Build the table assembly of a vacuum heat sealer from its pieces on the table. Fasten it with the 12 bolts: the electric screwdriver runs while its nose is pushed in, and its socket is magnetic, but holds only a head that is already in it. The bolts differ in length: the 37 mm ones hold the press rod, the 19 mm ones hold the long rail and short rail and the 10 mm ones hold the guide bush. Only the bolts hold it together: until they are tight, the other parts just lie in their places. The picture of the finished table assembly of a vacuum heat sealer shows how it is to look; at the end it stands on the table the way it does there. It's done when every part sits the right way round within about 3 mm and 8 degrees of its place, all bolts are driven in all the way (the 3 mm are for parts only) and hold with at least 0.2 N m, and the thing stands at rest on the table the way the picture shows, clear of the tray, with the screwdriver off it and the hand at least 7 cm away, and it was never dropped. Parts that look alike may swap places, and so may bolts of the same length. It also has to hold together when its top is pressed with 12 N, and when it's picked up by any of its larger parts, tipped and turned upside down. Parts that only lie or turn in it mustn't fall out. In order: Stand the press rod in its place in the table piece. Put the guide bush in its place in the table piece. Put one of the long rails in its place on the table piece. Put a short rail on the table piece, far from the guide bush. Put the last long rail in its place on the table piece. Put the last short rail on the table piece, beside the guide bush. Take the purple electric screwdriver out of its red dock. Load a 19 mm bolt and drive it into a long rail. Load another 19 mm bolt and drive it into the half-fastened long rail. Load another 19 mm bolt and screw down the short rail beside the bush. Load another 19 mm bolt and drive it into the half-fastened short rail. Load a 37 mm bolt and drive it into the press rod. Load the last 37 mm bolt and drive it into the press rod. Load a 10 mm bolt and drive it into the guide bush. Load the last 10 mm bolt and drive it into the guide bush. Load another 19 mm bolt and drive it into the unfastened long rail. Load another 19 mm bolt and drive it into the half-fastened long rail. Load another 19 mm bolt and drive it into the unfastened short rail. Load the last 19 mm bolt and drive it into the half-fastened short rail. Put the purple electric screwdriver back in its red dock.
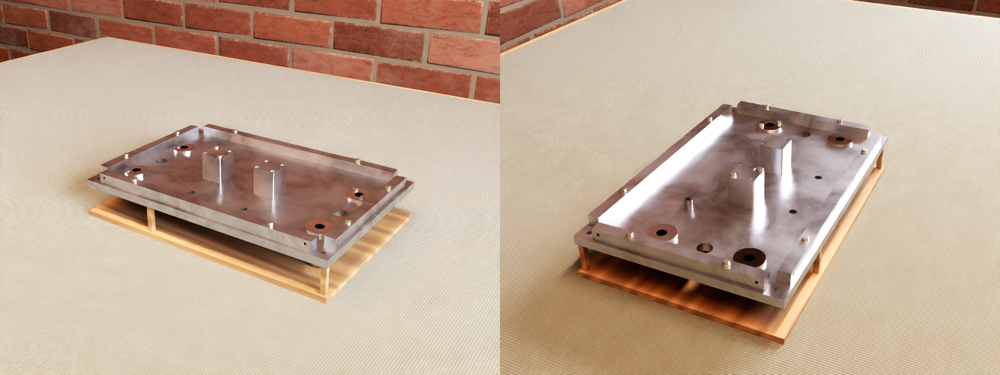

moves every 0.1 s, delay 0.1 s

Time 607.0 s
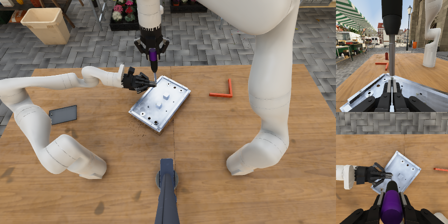C560 R484623385499600502600501503031e543541332 L481668386599511495494500400002e334642353

L499493500
L500494499
L500495500
L500493500
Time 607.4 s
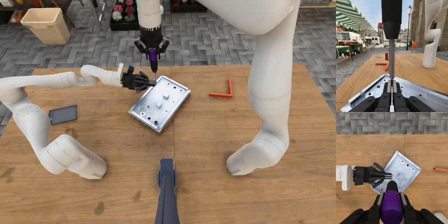C560 R484622385499600502600501503031e543541332 L481666386599511495495500400002e334640353

L500492500
L501491500
hold
L500500500
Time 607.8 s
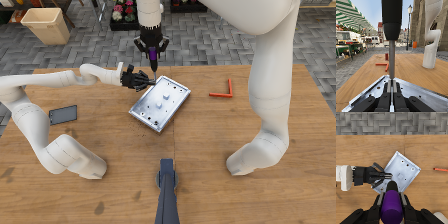C560 R483621386499600503600501503031e544540332 L481664386599512495495500400002e334638353

R500505499499500500500 L500504500
L500504500
hold
hold
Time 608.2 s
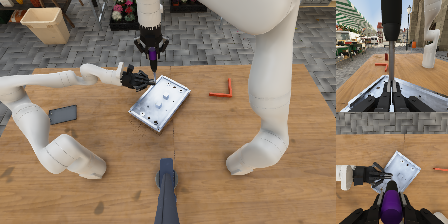C560 R483622385499600502600501503031e544541332 L481665386599511494494500400002e334640353

hold
hold
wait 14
L500499500500500500514
L500500500500500500509
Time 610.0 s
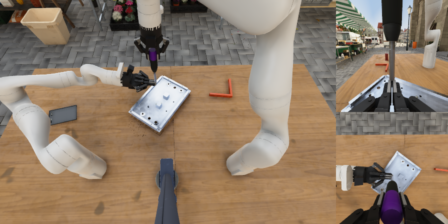C560 R483622385499600503600501503031e544540331 L481665386599511494494500400002e334640353

hold
hold
R500498500 L500500500
hold
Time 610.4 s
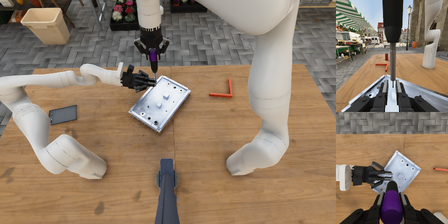C560 R483623385500600502600500503031e543541332 L481665386599511494494500400015e334640353

L498500500
L493500500
L484499501
L474499501501500501500
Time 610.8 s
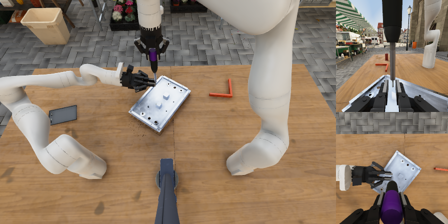C560 R484623385499600502600501503031e543541332 L479665386599511494494500400015e332639351

R500499499 L466501499503501504503
R502501494 L459503497507501507503
R504503486 L454505495510502511503
R507506475 L450508492512503514494
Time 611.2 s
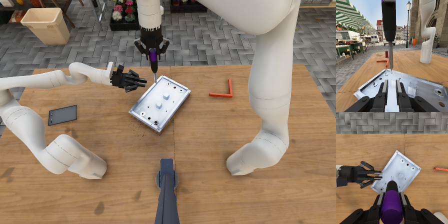C560 R484623384499600502600501503031e545539330 L463666385598519495494506400018e325629340

R511509465 L448509490513505516500
R514512458 L447510489513506518500
R514513454 L448510489514507518500
R513513453 L449511489514508518500
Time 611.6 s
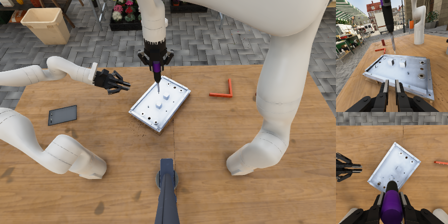C560 R489628369499600502600501503031e553533319 L441669381591542495484523404012e320610326

R514514453 L449511490513508518500
R513515457 L450509490512509518500
R511516463 L449508489511510519500
R508516474 L449508488511511519500
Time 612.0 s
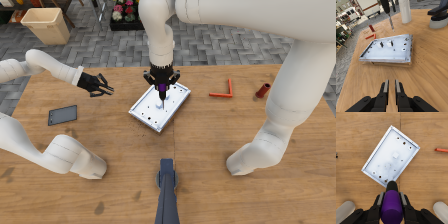C560 R494635350499600502600501503031e560529310 L420673376577564495466534412012e321595315

R504516484 L448508489510512518500
R502513493 L448508489509512518500
R501509497 L447508490509512519500
R500505499 L446508490508513519500
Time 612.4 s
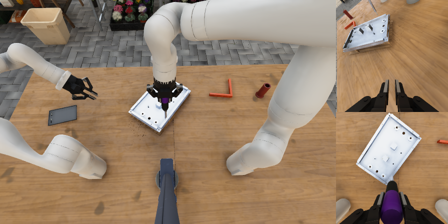C560 R496641344499600502600501503031e560529309 L398677372557582495444534424012e324584306

L447509491507514518500
L447509491506514518500
L448509490506514519500
L448508489505515519500
